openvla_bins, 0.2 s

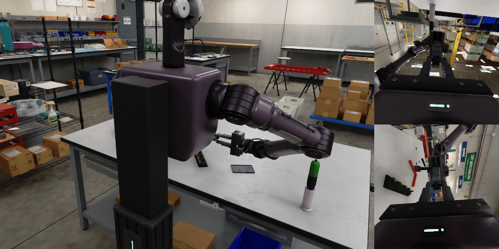R 156 69 1333, -84 -21 51, 2 -93 -35, 25. L 140 64 1344, 84 21 -51, 55 -28 79, 24. Base. Camera 719, 2 -94 -35

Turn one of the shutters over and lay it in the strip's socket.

128 128 128 128 128 128 83 128 128 128 128 128 128 28 128 128 128
